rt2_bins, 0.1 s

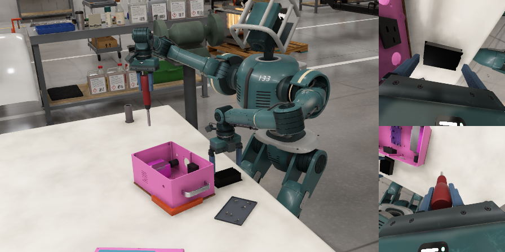R 419 -299 327, 2 1 -100, 49 -87 0, 34. L 322 51 66, 0 0 -100, -98 19 0, 104. Base. Camera 1348 1114 833, -58 -72 -38, -76 64 -5

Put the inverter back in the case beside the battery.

0 128 128 128 128 128 128 254 128 128 123 128 128 128 13 128 128 128
